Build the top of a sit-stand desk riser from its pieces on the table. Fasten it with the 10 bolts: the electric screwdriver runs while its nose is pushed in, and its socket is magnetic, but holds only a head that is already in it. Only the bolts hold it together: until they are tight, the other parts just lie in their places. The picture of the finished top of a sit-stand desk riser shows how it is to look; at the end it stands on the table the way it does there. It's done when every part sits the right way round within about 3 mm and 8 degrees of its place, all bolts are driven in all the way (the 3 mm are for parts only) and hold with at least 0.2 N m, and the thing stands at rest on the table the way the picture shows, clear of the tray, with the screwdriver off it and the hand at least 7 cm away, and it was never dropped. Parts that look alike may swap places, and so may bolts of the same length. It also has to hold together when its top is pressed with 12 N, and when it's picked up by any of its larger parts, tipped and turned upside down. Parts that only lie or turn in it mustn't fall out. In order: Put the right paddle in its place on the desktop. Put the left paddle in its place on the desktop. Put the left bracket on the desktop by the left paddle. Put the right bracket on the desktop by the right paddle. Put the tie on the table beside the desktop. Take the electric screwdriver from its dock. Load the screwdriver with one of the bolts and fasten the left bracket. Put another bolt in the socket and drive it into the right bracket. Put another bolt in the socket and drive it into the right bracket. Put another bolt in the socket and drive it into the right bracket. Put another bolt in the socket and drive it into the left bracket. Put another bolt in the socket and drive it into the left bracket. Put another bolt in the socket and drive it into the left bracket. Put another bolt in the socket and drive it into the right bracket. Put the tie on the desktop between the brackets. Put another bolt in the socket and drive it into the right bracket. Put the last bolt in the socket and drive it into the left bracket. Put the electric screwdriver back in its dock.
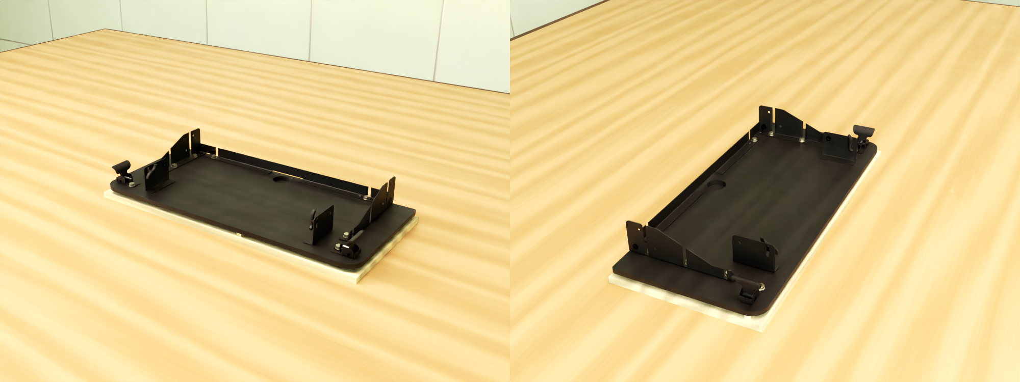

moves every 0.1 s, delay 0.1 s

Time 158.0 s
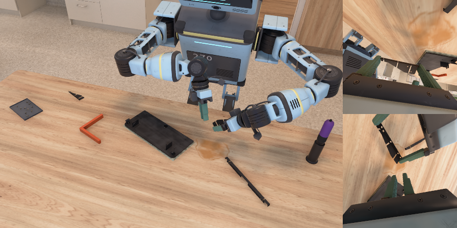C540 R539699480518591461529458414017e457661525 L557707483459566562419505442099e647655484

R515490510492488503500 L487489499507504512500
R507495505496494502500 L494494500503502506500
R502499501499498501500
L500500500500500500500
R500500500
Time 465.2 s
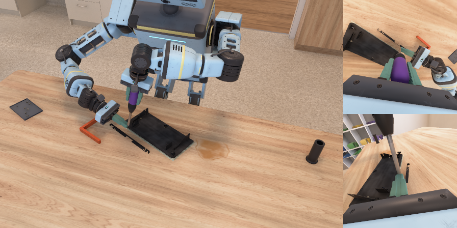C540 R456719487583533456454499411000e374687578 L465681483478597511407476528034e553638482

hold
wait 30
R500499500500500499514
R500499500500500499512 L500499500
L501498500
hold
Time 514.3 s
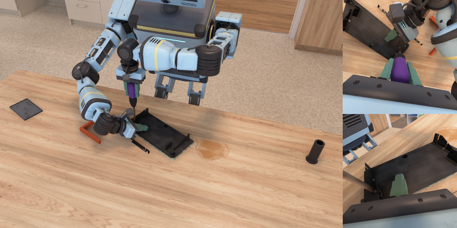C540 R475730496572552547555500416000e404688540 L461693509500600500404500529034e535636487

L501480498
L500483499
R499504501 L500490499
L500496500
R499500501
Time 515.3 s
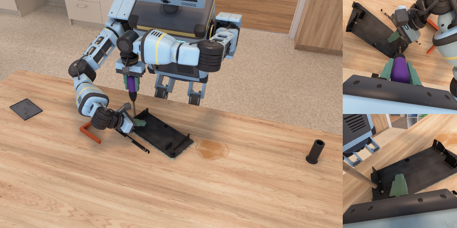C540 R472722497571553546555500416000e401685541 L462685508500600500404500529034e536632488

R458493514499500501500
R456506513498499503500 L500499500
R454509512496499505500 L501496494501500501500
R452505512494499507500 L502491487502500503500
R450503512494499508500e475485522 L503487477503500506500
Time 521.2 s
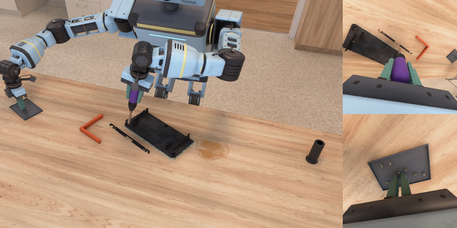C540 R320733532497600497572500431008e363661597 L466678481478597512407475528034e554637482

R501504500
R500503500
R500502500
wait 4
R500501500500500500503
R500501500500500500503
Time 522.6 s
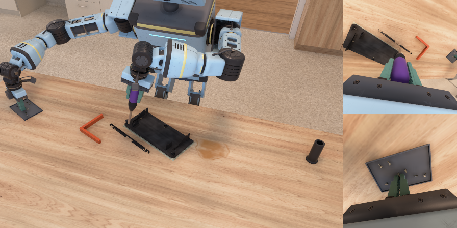C540 R320735531497600497573500431004e363662596 L466678481478597512407475528034e554637482

hold
hold
hold
hold
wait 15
R503495500500501499500
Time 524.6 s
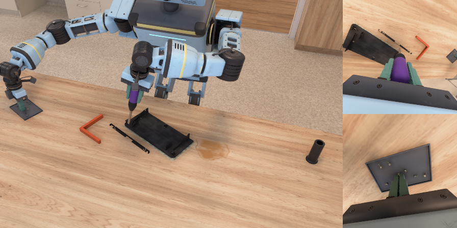C540 R320735531497600497573500431002e363662596 L466678481478597512407475528034e554637482

R508488498499502498500
R521486493498505496500
R538490487497510493500 L501498500
R546492485497512491500
R547492484496512489500
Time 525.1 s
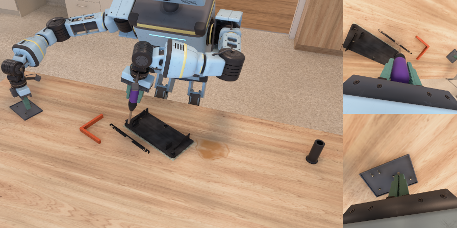C540 R333730528505600494564493424002e362660599 L466678481478597512407475528034e554637482

R548492484496513488500
R549493484497513488500
R549494483498513489500
R548494483498513489500
R548495483499512488500
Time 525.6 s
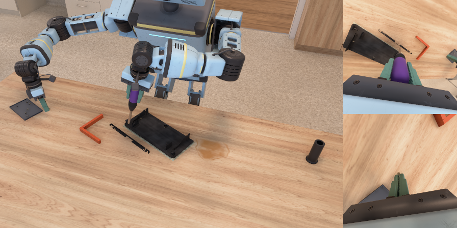C540 R359726519522596486541477412002e362660602 L466678481478597512407475528034e554637482

R549495483499512488500e500502494
R549495483500512488500
R548495483500512487500 L500499500
R548496484500511487500
R549495484500511487500
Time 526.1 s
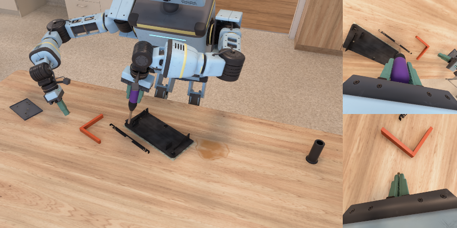C540 R386723510540589478513471405002e363662598 L466678481478597512407475528034e554637482

R549495484501511487500
R547496485502511487500
R547496485502511487500
R547495486502510487500e504508487
R548496486503510487500
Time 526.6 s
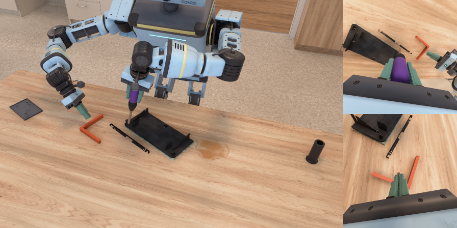C540 R413721501555578471486475404002e364668592 L466678481478597512407475528034e554638482

R548496485503510486500
R548497484504509486500
R546497483504509486500
R546498484504508486500
R545498485504508487500e512514480
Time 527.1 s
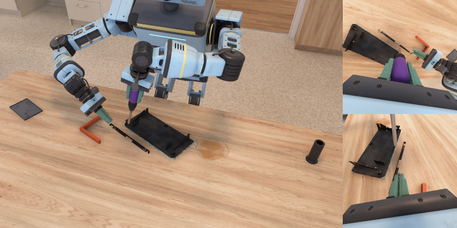C540 R439719493568564466464489407002e369676582 L466678481478597512407475528034e554637482

R537498488503506489500
R528498492502504492500
R516500496502503495500
R508499498
R504500499500501499500
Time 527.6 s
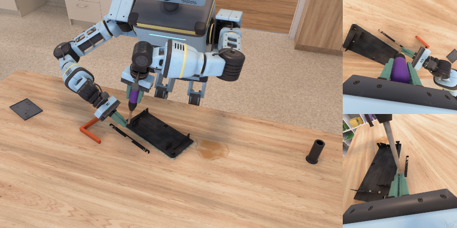C540 R455718488575555463455500411002e374682575 L466678481478597512407475528034e554637482

R502499500
R501500500
R501500500
R501500500500500499500
hold
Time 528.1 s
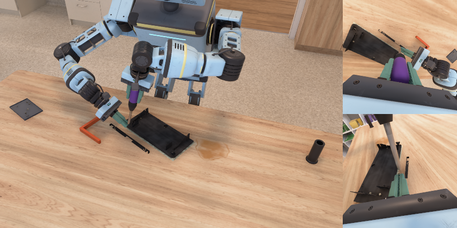C540 R456718488575555462455500411002e375682574 L466678481478597512407475528034e554637482

hold
hold
hold
hold
hold
hold
hold
hold
hold
hold
hold
R501500500
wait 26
L499500503
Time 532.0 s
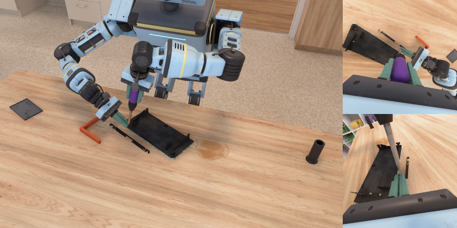C540 R456718488575554462455501411002e375683574 L466678481478597512407475528034e554637482

L498501506
L499501505
R499499500 L499501502
L500501501
L500501501
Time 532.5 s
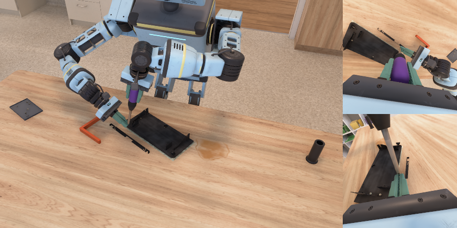C540 R456718488575554462455501411002e375683574 L465679483478597512407475528034e553638482

L500500500
L500500500
L500500500
L500501501
L499501501
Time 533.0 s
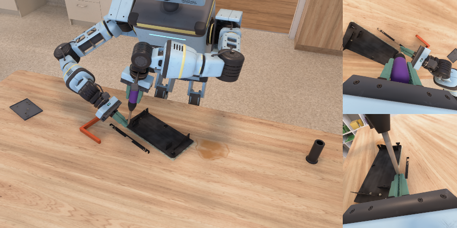C540 R456718488575554462455501411002e375683574 L465679483478597512407475528034e553638482

L499502500
R501499500500500500500 L499503500
L499503501
L499503501
L499504501500500501500
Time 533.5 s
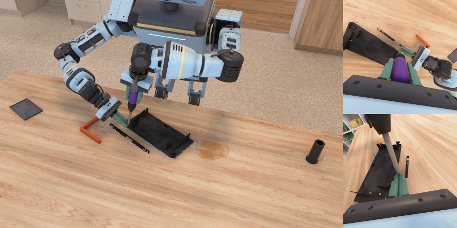C540 R456719488575555463455501411002e375683574 L465680483478597512407475528034e553638482

L499505501
L499505501
R501497500498500497500
R501496499497500495500
R501497499496500493500
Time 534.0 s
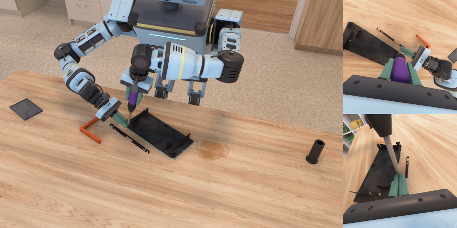C540 R456719488576553462454501411001e375683574 L465681483477597512407475528034e553639482

R501498499495500491500
R502498499495500490500
R502498500495500490500 L499503501
R502498500495500490500 L499503501
R502498500495500490500
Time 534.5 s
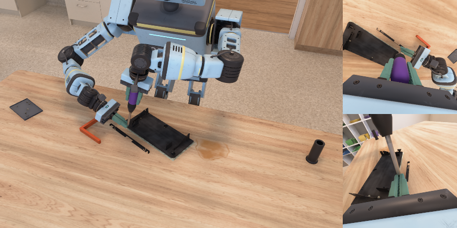C540 R456719487583538458454501411002e377689579 L465681483477597512407475528034e553639482

R502498500495500491500
R502498500497500494500
R502498500498499497500
R501498500499499498500
R501498500 L500501500
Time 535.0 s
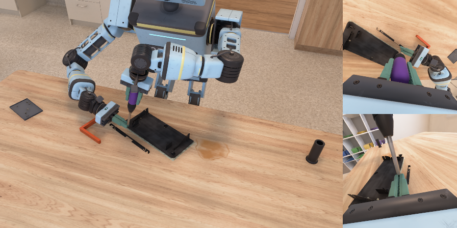C540 R457719487586526456454500411002e380696582 L465681483477597512407475528034e553639482

L500499500
hold
hold
L500501501
hold
L500501500
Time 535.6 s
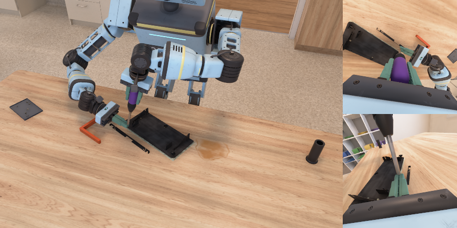C540 R457718487586526456455500411001e380696582 L465681483477597512407475528034e553639482

hold
hold
hold
hold
hold
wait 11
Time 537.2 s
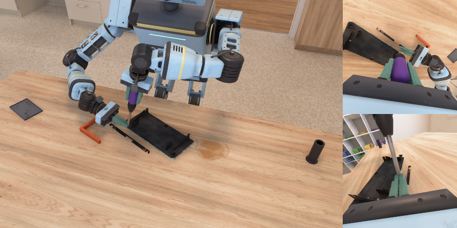C540 R457719487586526456455501411001e380696582 L465681483477597512407475528034e553639482

hold
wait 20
R501499500500500500514
R501499500500500500511
L500499500
hold
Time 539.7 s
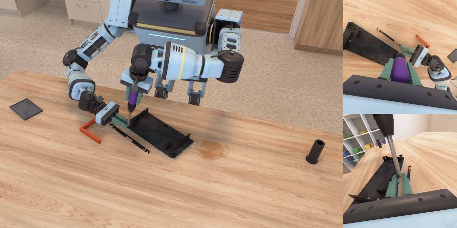C540 R457719487586526457455501411012e380696582 L465681483477597512407475528034e553639482

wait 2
R499500500
R495499502
R488497506
R477496509503500506500 L501494501
R466495510507500514500 L502487502499500499500
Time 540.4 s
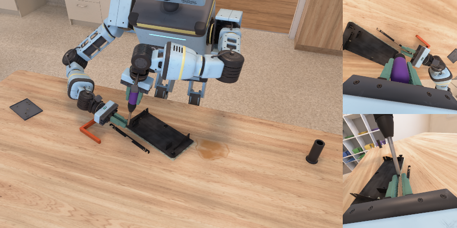C540 R454718488586526456455501411012e379695584 L465681483477597512407475528034e553639482

R458493511510500519500 L497488512497500495500
R452494511512500522500 L488496526495500491500
R450494512513500524500 L483505535494500489500
R450493513513500524500 L483511537494500488500
R451492513512500524500 L486518531495500490500
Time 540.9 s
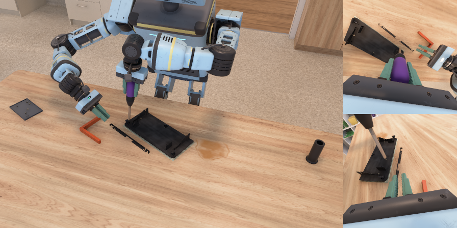C540 R431714494570562465454501411012e368675587 L461679493489599506405488529034e543633485

R452491512512499524500 L490522521496500494500
R460492510511499520500e496481494 L495521510
R471494506508500514500 L498516504500500499500
R483497503504500508500 L498510501
R494499501502500503500 L498506501
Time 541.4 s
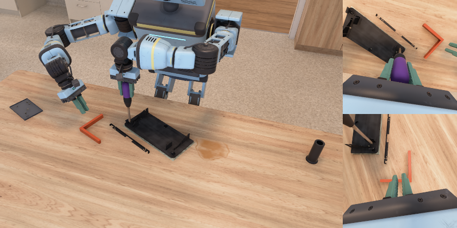C540 R408710500541589480454501411012e365664585 L456690503500600500404500529034e532636489

L499504501
hold
L500500500
L500500500
L500500501
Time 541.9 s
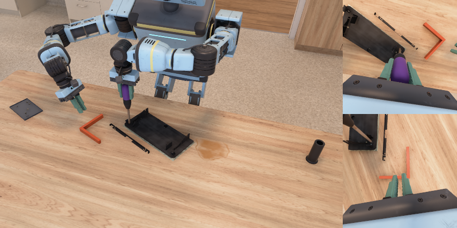C540 R406710500538590482454501411012e365663585 L456692503500600500404500529034e531637489

hold
hold
L500499500
hold
hold
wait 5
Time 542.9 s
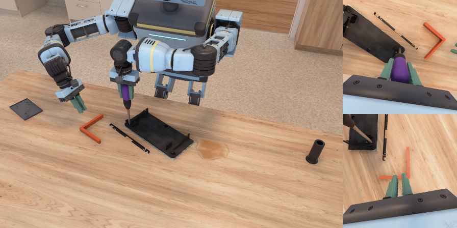C540 R407710500538590482454501411012e365663585 L456692503500600500404500529034e531637489

hold
hold
hold
hold
hold
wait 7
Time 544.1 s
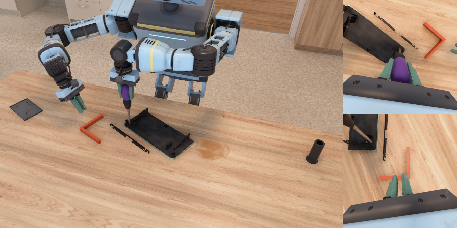C540 R406710500538590482454501411012e365663585 L456692503500600500404500529034e531637489

hold
hold
hold
hold
hold
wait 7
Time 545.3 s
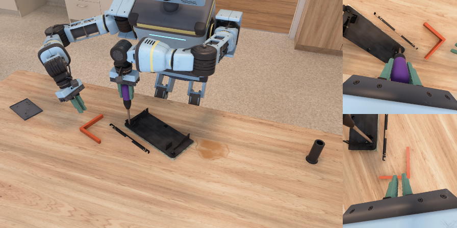C540 R406710500538590482454501411012e365663585 L456692503500600500404500529034e531637489

hold
hold
hold
hold
hold
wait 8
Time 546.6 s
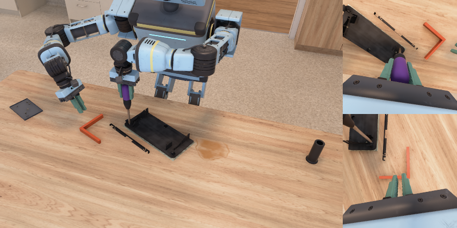C540 R406710500538590482454501411012e365663585 L456692503500600500404500529034e531637489

hold
hold
hold
hold
hold
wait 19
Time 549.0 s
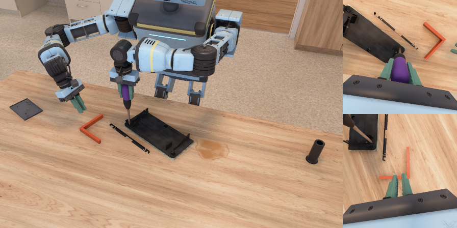C540 R406710500538590482454501411012e365663585 L456692503500600500404500529034e531637489

hold
hold
hold
hold
hold
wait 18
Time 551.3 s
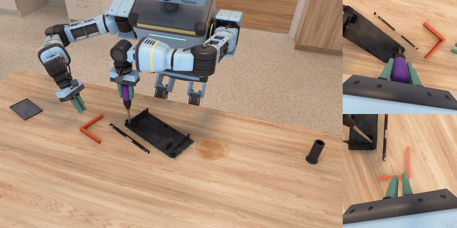C540 R406710500538590482454501411012e365663585 L456692503500600500404500529034e531637489

hold
hold
hold
hold
hold
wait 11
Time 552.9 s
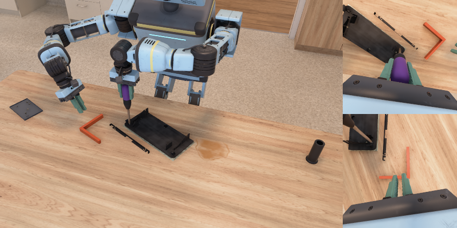C540 R406710500538590482454501411012e365663585 L456692503500600500404500529034e531637489

hold
hold
hold
hold
hold
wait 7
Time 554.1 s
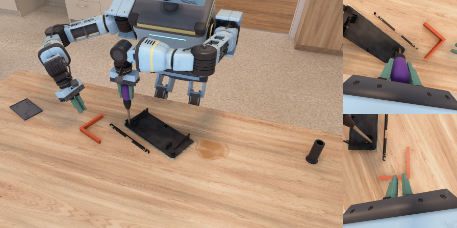C540 R406710500538590482454501411012e365663585 L456692503500600500404500529034e531637489

hold
hold
hold
hold
hold
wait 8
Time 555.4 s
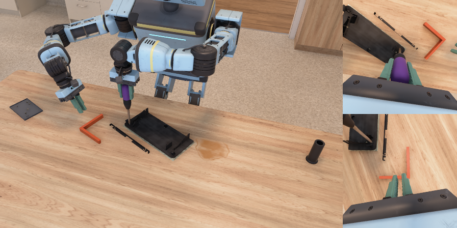C540 R406710500538590482454501411012e365663585 L456692503500600500404500529034e531637489

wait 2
L500501500
L500502501
L499502501
hold
L500500500
L500500500
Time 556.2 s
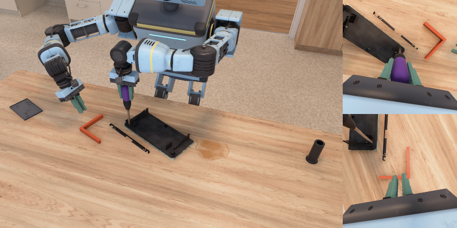C540 R406710500538590482454501411012e365663585 L455693504500600500404500529034e531638489

hold
L500500500
hold
L500500500
L500500500
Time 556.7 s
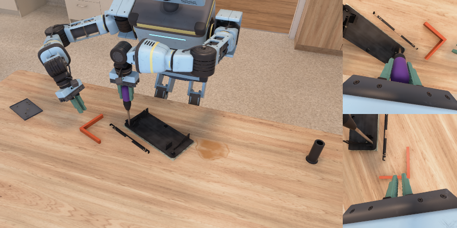C540 R406710500538590482454501411012e365663585 L455694504500600500404500529034e531638489

L500500500
L500500500
L500500500
L500501500
hold
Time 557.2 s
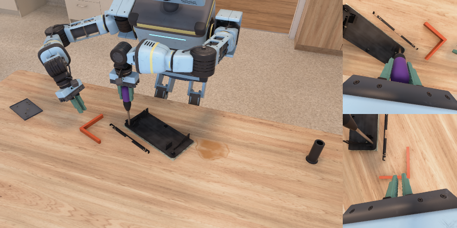C540 R406710500538590482454501411012e365663585 L455694504500600500404500529034e531638489

L500500500
L500500500
hold
hold
L500501500
hold
L500499500
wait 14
L500500500
L500501499
hold
L501501499
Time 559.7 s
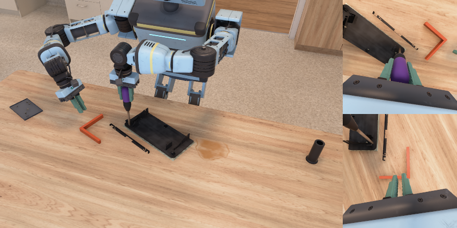C540 R407710500538590481454501411012e365663585 L455695503500600500404500529034e531639489

hold
L501501500
L501501501
L500501501
L499501501
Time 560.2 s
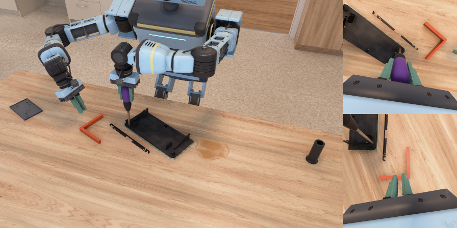C540 R407710500538590482454501411012e365663585 L456695504499600500404500529034e531639489

hold
L499501500
hold
L499501499
L500501499
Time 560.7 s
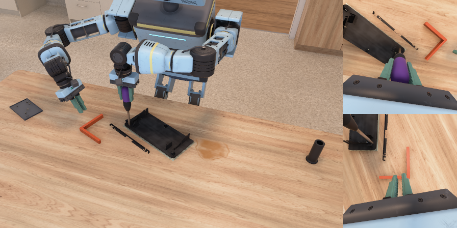C540 R407710500538590482454501411012e365663585 L455695504500600500404500529034e531639489

hold
L500501500
hold
hold
L500501500
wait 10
L500501499
L501501499
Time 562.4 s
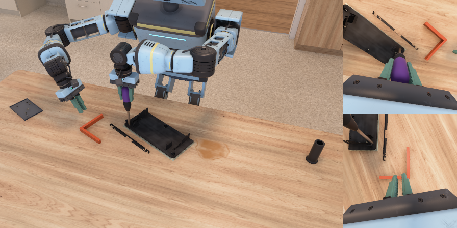C540 R407710500538590481454501411012e365663585 L455695503500600500404500529034e531639489

L502501500
L501501501
hold
L500501501
L499501501
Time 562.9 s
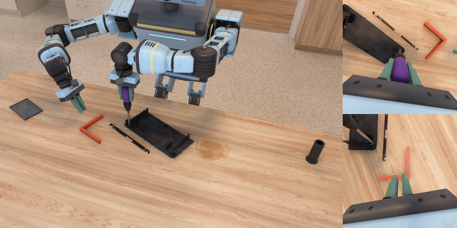C540 R407710500538590481454501411012e365663585 L456695504500600500404500529034e531639489

hold
L499501499
hold
L500501499
hold
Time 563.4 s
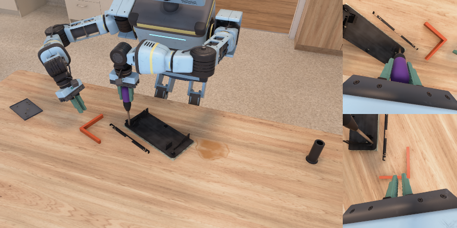C540 R407710500538590481454501411012e365663585 L455695503500600500404500529034e531639489

hold
L500501500
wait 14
L500501499
L501501499
hold
L501501500
L501501501
L500501501
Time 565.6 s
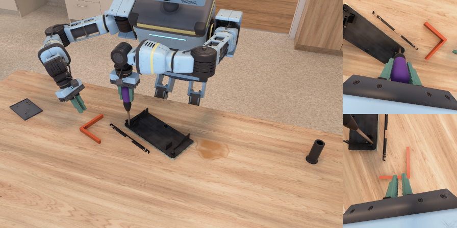C540 R407710500538590481454501411012e365663585 L456695503500600500404500529034e531639489

hold
L499501500
L499501500
L499501500
L499501499
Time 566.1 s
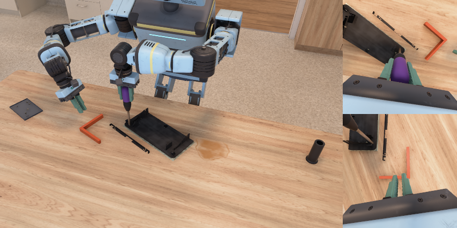C540 R407710500538590482454501411012e365663585 L455695503500600500404500529034e531639489

L500501499
hold
L500501500
hold
L500501500
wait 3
